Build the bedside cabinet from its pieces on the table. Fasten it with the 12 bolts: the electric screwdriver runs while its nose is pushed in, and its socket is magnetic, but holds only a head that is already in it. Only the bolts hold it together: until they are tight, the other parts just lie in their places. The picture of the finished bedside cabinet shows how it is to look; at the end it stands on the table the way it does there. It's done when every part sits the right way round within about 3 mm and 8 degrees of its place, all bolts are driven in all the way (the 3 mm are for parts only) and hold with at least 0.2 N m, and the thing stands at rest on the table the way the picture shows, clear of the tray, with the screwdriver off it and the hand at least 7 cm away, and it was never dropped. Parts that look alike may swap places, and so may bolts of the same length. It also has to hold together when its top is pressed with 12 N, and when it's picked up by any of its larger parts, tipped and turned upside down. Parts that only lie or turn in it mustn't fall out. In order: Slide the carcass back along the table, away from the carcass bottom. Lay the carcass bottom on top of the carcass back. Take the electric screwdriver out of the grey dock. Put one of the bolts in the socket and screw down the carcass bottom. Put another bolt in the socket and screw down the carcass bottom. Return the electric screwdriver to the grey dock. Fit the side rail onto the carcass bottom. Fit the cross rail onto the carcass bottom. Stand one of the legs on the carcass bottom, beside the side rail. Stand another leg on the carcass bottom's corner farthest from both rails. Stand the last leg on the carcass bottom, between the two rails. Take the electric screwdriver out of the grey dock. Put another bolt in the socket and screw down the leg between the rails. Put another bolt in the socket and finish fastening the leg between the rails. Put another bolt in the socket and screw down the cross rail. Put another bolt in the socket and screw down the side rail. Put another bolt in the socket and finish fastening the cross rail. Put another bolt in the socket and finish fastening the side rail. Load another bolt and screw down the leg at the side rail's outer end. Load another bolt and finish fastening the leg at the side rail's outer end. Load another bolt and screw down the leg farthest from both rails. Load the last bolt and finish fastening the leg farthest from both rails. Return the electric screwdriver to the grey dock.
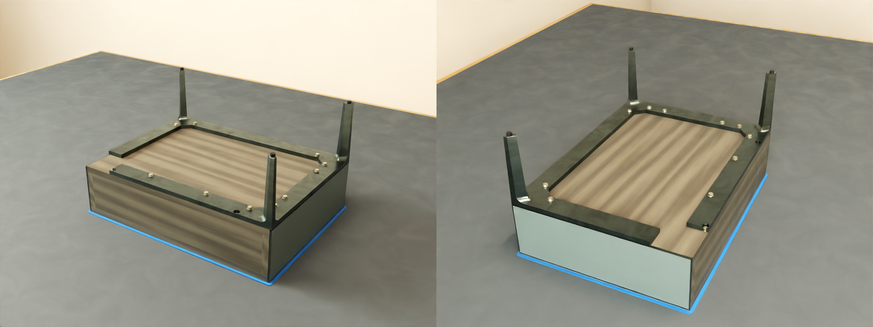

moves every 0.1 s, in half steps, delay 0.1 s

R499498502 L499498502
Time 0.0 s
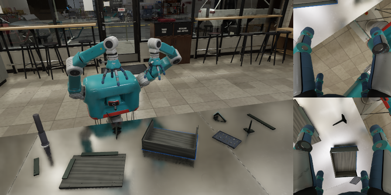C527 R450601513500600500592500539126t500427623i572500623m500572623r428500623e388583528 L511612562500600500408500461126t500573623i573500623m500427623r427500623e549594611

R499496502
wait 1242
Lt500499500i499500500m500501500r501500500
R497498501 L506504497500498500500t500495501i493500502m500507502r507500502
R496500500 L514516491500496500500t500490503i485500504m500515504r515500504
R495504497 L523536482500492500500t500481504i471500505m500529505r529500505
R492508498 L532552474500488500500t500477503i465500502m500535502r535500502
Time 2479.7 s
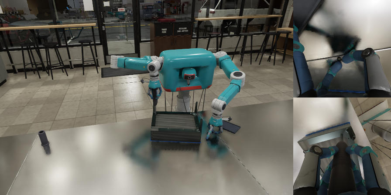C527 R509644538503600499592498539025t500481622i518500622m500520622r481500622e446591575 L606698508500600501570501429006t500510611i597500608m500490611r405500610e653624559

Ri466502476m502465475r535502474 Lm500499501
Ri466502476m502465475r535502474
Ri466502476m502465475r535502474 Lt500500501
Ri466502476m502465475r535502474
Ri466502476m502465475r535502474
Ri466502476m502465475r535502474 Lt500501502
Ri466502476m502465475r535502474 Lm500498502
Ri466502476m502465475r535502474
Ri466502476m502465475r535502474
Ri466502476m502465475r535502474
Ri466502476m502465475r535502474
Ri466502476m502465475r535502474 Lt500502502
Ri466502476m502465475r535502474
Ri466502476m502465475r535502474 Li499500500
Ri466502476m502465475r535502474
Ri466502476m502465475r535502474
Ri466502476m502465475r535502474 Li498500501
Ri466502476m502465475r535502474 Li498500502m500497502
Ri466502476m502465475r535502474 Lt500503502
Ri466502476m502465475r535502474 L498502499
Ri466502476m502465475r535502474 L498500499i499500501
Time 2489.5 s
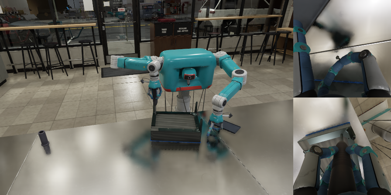C527 R509644538503600499592498539025t500481622i518500622m500520622r481500622e446591575 L606691508499600501570501429000t500505611i589500615m500495611r412500615e655619559

Ri466502476m502465475r535502474 L499484502495516504500
Ri466502476m502465475r535502474 L499486502495526506500
Ri466502476m502465475r535502474 L499488502495532506500
Ri466502476m502465475r535502474 L502488501494534508500
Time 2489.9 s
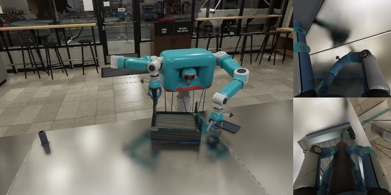C527 R509644538503600499592498539025t500481622i518500622m500520622r481500622e446591575 L606688509496600497556500417000t500505611i589500615m500495611r411500615e659618559

Ri466502476m502465475r535502474 L500486500494534508500
Ri466502476m502465475r535502474 L500486500494534508500
Ri466502475m502465474r535502474 L499486502494536508500
Ri466502476m502465475r535502474 L502488501494536508500
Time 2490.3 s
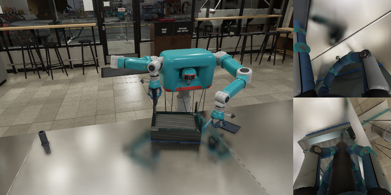C527 R509644538503600499592498539025t500481622i518500622m500520622r481500622e446591575 L606686509488599494533498405000t500505611i589500615m500495611r411500615e665617560

Ri466502476m502465475r535502474 L502488501494534508500
Ri466502476m502465475r535502474 L500486500494534508500
Ri466502475m502465474r535502474 L499486502494534508500
Ri466502475m502465474r535502474 L502488501494534508500
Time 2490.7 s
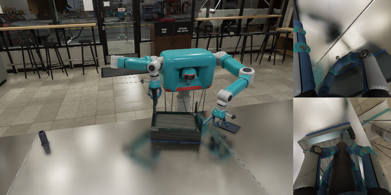C527 R509644538503600499592498539025t500481622i518500622m500520622r481500622e446591575 L606684509482598493510495401000t500505611i589500615m500495611r411500615e668617561

Ri466502476m502465475r535502474 L500488500494534508500
Ri466502476m502465475r535502474 L500486500494534508500
Ri466502475m502465474r535502474 L501486503494534508500
Ri466502476m502465475r535502474 L501486503491534509500
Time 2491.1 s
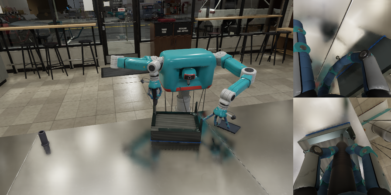C527 R509644538503600499592498539025t500481622i518500622m500520622r481500622e446591575 L607682509474596494484490402000t500505611i589500615m500495611r411500615e671618562

Ri466502475m502465474r535502474 L502486501489534508500
Ri466502476m502465475r535502474 L502486501487532507500
Ri466502476m502465475r535502474 L499486502486530506500
Ri466502476m502465475r535502474 L499486502484532505500
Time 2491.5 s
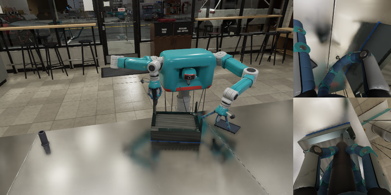C527 R509644538503600499592498539025t500481622i518500622m500520622r481500622e446591575 L607679509466594493459478412000t500505611i589500615m500495611r411500615e676619563

Ri466502475m502465474r535502474 L500486500484532505500
Ri466502475m502465474r535502474 L501488498483530507500
Ri466502475m502465474r535502474 L500488500483530507500
Ri466502476m502465475r535502474 L502488501485532508500
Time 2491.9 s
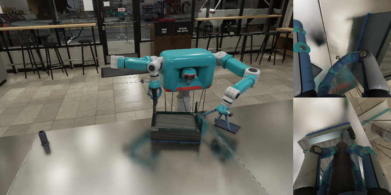C527 R509644538503600499592498539025t500481622i518500622m500520622r481500622e446591575 L607677509461591490442467425000t500505611i589500615m500495611r411500615e679619565

Ri466502476m502465475r535502474 L499488502485532508500
Ri466502476m502465475r535502474 L499486502484532505500
Ri466502475m502465474r535502474 L500486500484530505500
Ri466502475m502465474r535502474 L500486500483530507500
